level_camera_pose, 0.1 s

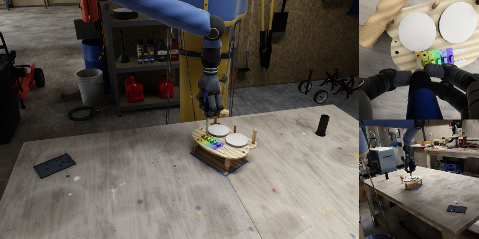R 118 594 1085, -1 100 -6, 44 -5 -90, 14, tips 0 -21 158, 15 16 160, -15 16 160. Base. Camera 793, 0 50 87, 100 0 0
R530648521499600494544495410014t500500500i500500500m500500500 B500500500

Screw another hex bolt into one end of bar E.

R530649521499600494544495410001t500517490i500484490m500487494
